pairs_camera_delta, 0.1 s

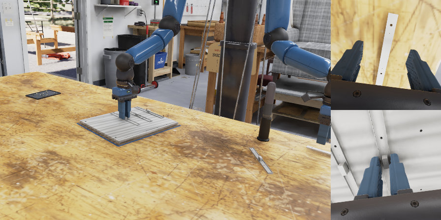R -172 21 1321, -5 95 32, -70 19 -68, 17. L 564 98 1112, -5 95 32, 65 -21 73, 68. Base. Camera 1244, 5 -95 -32

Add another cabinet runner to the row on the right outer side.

R: position x=+0 y=-6 z=-2 | L: position x=-1 y=+12 z=+6 rotation rx=-0.3 ry=-0.4 rz=-0.5 grip=-36 | base forward=+0 left=+0 turn_left=+0.0
